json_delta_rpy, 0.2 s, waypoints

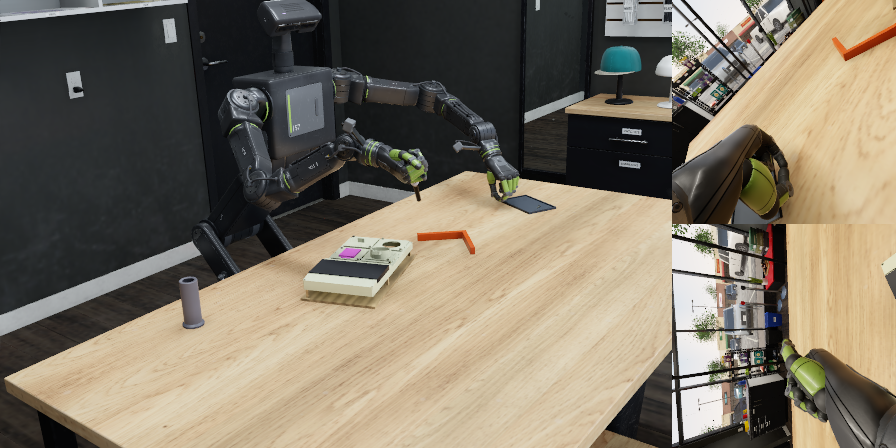R 745 -265 298, 79 55 28, 58 -54 -61, 0, tips 54 100 77, 22 32 65, 5 28 63, -11 27 62, -27 37 70. L 626 261 16, 7 -5 -100, -90 43 -9, 0, tips 17 -39 106, 19 -51 108, 7 -44 67, -10 -41 60, -21 -41 55. Base. Camera 1712 -1724 731, -62 71 -32, 76 64 -6

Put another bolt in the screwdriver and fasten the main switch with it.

{"right": {"position": {"x": 5.5, "y": 7.5, "z": 1.1}, "rotation": {"roll": 0.8, "pitch": 1.5, "yaw": 1.0}, "thumb": {"thumb_x": 0.1, "thumb_y": 0.0, "thumb_z": -0.1}, "index": {"index_x": -0.4, "index_y": 3.2, "index_z": -3.5}, "middle": {"middle_x": 0.1, "middle_y": 4.9, "middle_z": -5.5}, "ring": {"ring_x": -0.4, "ring_y": 3.0, "ring_z": -4.4}, "little": {"little_x": 0.0, "little_y": 0.0, "little_z": -2.0}}, "left": {"position": {"x": -12.0, "y": -21.9, "z": -0.8}, "rotation": {"roll": 0.0, "pitch": 0.6, "yaw": -16.3}, "thumb": {"thumb_x": 0.3, "thumb_y": -3.1, "thumb_z": -1.7}, "index": {"index_x": 0.0, "index_y": 2.0, "index_z": -1.1}, "middle": {"middle_x": -0.1, "middle_y": 0.0, "middle_z": -0.1}, "ring": {"ring_x": -0.1, "ring_y": 0.6, "ring_z": 0.4}, "little": {"little_x": 0.3, "little_y": 0.0, "little_z": -0.1}}}
